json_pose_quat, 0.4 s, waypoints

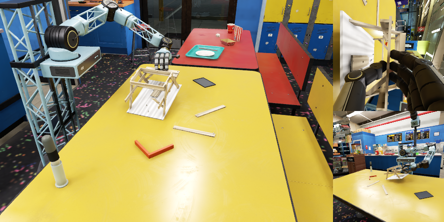R 591 127 185, 6 -96 -27, -7 -27 96, 1, tips 0 -14 176, 30 10 178, 0 10 179, -30 11 178. Base. Camera 825 -1326 729, -12 86 -49, 99 14 -1
{"arm": {"position": [0.591, 0.127, 0.185], "rotation": [0.603, 0.797, -0.009, 0.045], "gripper": 0.001, "thumb": [0.000, -0.014, 0.176], "index": [0.030, 0.010, 0.178], "middle": [0.000, 0.010, 0.179], "ring": [-0.030, 0.011, 0.178]}, "base": [0.000, 0.000, 0.000]}

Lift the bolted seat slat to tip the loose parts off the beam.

{"arm": {"position": [0.588, 0.114, 0.203], "rotation": [0.577, 0.815, -0.016, 0.053], "gripper": 0.000, "thumb": [0.000, -0.002, 0.171], "index": [0.030, 0.004, 0.176], "middle": [0.000, 0.004, 0.176], "ring": [-0.030, 0.007, 0.176]}}
